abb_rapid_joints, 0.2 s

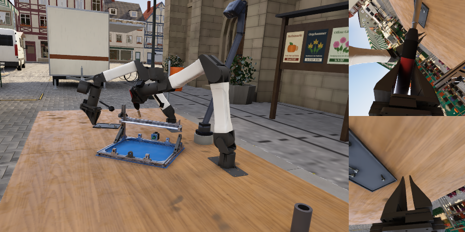R joints -10 35 76 53 90 28, 506 -356 40, 26 -4 -97, 59 80 13, 13. L joints 59 11 109 -16 94 41, 321 -176 203, 55 -80 -24, 54 56 -63, 31. Camera 655 1112 408, -39 -90 -21, -92 39 5
T_ROB_R: MoveAbsJ [-9.9,35.3,76.3,53.2,89.6,27.5], vmax, fine, tool0;
T_ROB_R: g_MoveTo 13.4;
T_ROB_L: MoveAbsJ [59.4,10.9,108.9,-15.8,94.0,41.2], vmax, fine, tool0;
T_ROB_L: g_MoveTo 31.0;

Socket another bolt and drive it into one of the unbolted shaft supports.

T_ROB_R: MoveAbsJ [-13.0,34.6,76.5,57.3,92.0,24.6], vmax, fine, tool0;
T_ROB_L: MoveAbsJ [59.8,11.5,108.4,-15.6,94.0,41.7], vmax, fine, tool0;
T_ROB_L: g_MoveTo 21.0;
